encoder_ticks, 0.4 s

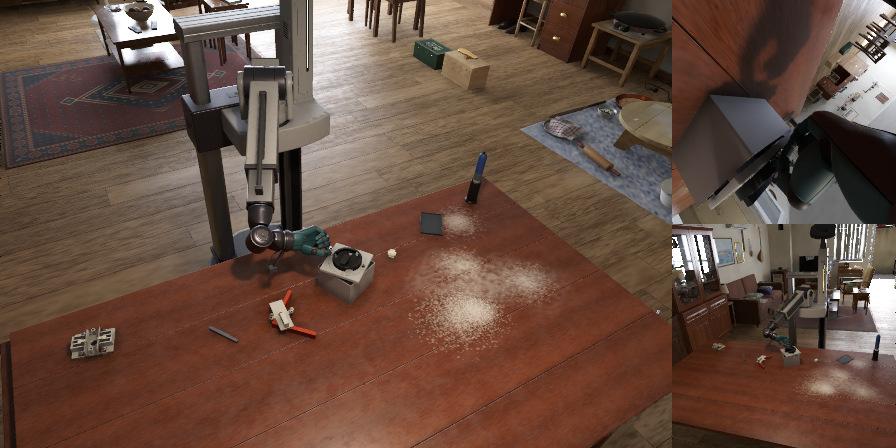R joints 26 66 89 69 -96 139, 594 -22 873, 74 67 -9, -65 67 -36, 0, tips 18 41 104, 20 54 103, 6 32 75, -8 29 67, -17 31 60. Torso joints 678. Base. Camera 1515 -552 1919, -65 38 -66, 48 88 3
2341,2798,89,2832,960,3630,0,18,41,104,20,54,103,6,32,75,-8,29,67,-17,31,60,678,0,0,2048

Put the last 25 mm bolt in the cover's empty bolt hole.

2340,2798,90,2832,957,3642,0,19,44,102,20,52,101,6,33,75,-8,29,66,-16,31,60,678,0,0,2048
